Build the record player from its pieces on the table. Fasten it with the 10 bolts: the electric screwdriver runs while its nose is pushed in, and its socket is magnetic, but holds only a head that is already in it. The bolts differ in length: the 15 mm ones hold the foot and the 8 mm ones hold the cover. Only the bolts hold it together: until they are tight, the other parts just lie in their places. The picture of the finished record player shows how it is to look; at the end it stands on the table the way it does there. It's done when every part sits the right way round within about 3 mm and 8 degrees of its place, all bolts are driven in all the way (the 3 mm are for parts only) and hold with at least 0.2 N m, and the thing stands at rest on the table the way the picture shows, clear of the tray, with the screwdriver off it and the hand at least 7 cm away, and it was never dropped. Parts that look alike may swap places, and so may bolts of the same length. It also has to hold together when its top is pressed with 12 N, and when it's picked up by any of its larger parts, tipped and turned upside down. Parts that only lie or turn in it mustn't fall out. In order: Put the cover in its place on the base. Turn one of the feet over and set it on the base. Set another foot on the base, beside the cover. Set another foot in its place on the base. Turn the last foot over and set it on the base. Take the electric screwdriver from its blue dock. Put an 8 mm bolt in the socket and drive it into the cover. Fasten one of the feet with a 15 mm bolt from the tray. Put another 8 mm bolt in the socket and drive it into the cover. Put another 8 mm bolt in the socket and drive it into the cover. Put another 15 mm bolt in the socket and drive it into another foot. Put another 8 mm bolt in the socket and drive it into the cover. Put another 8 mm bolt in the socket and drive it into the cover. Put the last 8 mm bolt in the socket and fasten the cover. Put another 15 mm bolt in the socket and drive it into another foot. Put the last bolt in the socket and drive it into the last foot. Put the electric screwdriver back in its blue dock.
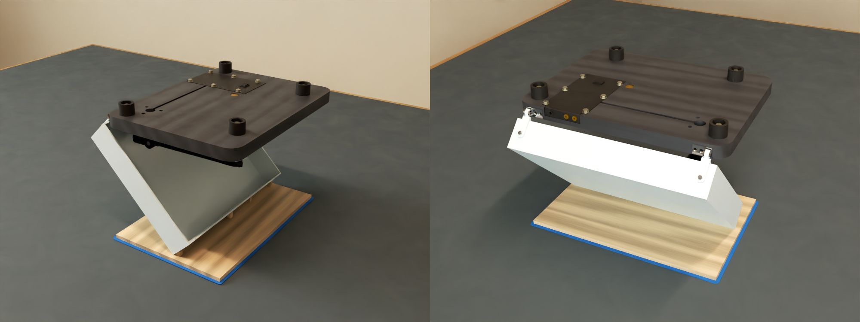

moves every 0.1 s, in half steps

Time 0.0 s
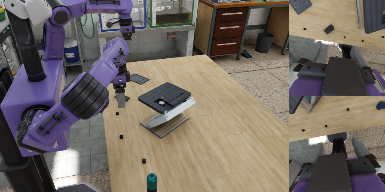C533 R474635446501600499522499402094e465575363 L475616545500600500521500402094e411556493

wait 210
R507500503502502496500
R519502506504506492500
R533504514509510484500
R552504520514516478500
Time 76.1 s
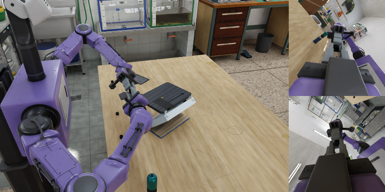C533 R484633461479501598432571484018e465627330 L485634462521500402430430485024e415603568

L501500494
L501500494
R500500500 L500500500
hold
hold
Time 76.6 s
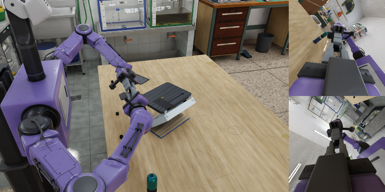C533 R484633461479501598432571484018e464627330 L485634462521500402430430485024e415603568

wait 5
L498500501
L499500503
hold
hold
hold
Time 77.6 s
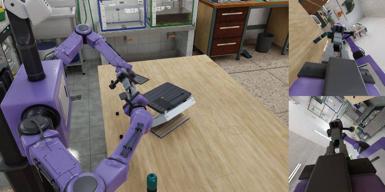C533 R484633461479501598432571484018e464627330 L485635462521500402430430485024e415603568

L500500500500500500494
hold
L498500501500500500494
hold
hold
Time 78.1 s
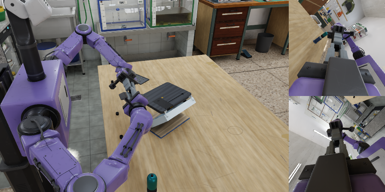C533 R484633461478501598432571484018e464627330 L485635463521500402430430485018e415603568

hold
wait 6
R500500500500500500514
R500500500500500500512
L500500500
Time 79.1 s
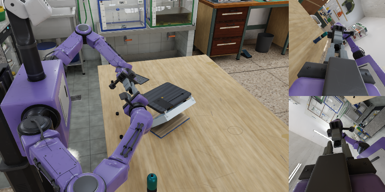C533 R484633461478501598432571484030e465627330 L485635463521500402430430485018e415603568

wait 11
R501500497 L499500503
R500500493 L500500507
R503500486 L502504518506500501500
R503504476498500497500 L512510535515500504500
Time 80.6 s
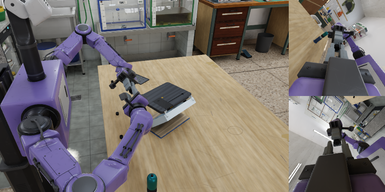C533 R485633460478501598432571484030e464627329 L485635464521501402430430485018e414603568

R504512471493500493504 L528518556530500509500
R501526473485498481500 L550528577549500512500
R496544483474496469500 L569536594565500517500
R487566499464494457500 L583542608577498520500
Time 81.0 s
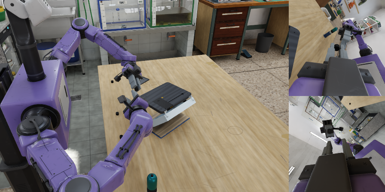C533 R485637456478511597439576477034e461625327 L492639475519525405435431469018e413594565

R482582512455492448500 L590544618585498522500
R477594520448488441500 L593544623588496522500
R478596525444482439500 L592544624591496523500
R480598524442478440500e546416563 L593546623591496523500
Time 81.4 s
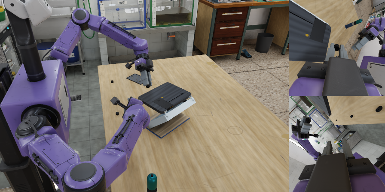C533 R481651459479542588466581453034e465617331 L505645494515565426443444440018e420578551

R480598524441474441500 L593544623591496520500
R480598521442472443500 L596542626591496520500
R480598521440468444500e544398615 L593538626588496520500
R479596519441464448500 L589536623586496519500
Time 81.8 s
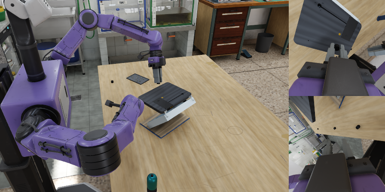C533 R478666463484571568497569427034e473603344 L519651513507593463449471419018e433575532

R479594519438460452500 L580536610579498516500
R479592519438456455500 L565534589565498514500
R479592519439454460500 L546532563549498508500
R477590520436452463500 L526524538529500504500
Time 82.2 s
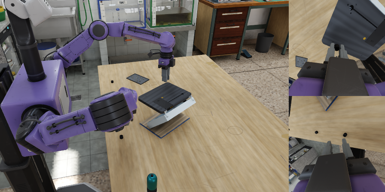C533 R475681466491592539529540413034e477591368 L529655526500600495451496413018e446583520

R477584520440454468500e501480676 L511518519516500502500
R476576519443456473500
R479564515450462481500 L499506503503500501500
R483548511462470487500 L500504500
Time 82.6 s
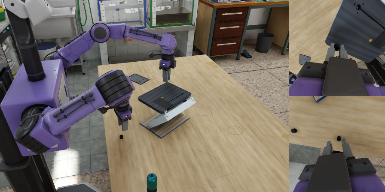C533 R472692468498600508552508415034e477589393 L530657528500600500451500413018e448585518

R487534506474480491500
R493518505487488495500
hold
R500502500
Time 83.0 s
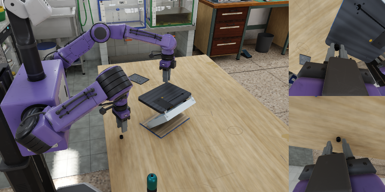C533 R471695469501600500558499418034e476590402 L530657528500600500451500413018e449585518

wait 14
L500500500
L500502500
L498508501
L498516501
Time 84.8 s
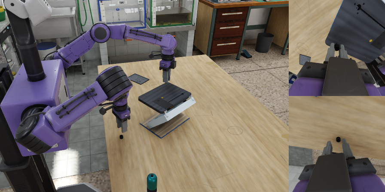C533 R471696469501600500558499419034e476590402 L530657528500600500451500413018e449585518

L497522502
L498524501
L498522501
L500518500
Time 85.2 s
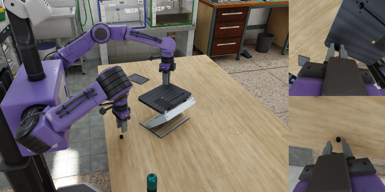C533 R471696469501600500558499419034e476590402 L530661528500600500451499413018e449586519

L500512500
hold
hold
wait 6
L500502500
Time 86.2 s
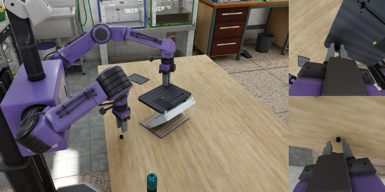C533 R471696469501600500558499419034e476590402 L530662528500600500451500413018e449587519

L500506500
hold
L500508500
hold
